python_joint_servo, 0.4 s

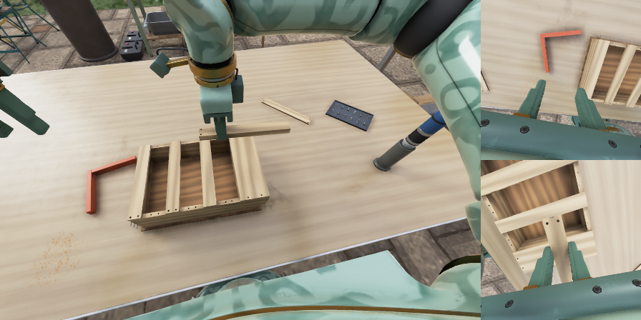R joints 116 19 -90 104 -115 111 -34, 464 -29 177, 0 0 -100, 99 -11 0, 23. L joints 132 60 -95 113 -116 127 3, 463 289 254, 0 0 -100, -10 -99 0, 46. Torso joints 199. Base. Head -12 57. Camera 199 -14 458, 53 -11 -84, -21 -98 0
right.servo_j([2.026, 0.326, -1.566, 1.812, -2.003, 1.935, -0.602])
right.gripper.move(0.023)
left.servo_j([2.305, 1.054, -1.659, 1.969, -2.020, 2.216, 0.052])
left.gripper.move(0.046)
torso.move(0.199)
base.move(0.000, 0.000, 0.000)
head.move(-0.209, 0.993)

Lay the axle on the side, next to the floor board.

right.servo_j([2.031, 0.331, -1.589, 1.919, -1.979, 1.876, -0.990])
right.gripper.move(0.014)
left.servo_j([2.371, 1.155, -1.741, 1.978, -2.035, 2.228, -0.435])
torso.move(0.197)
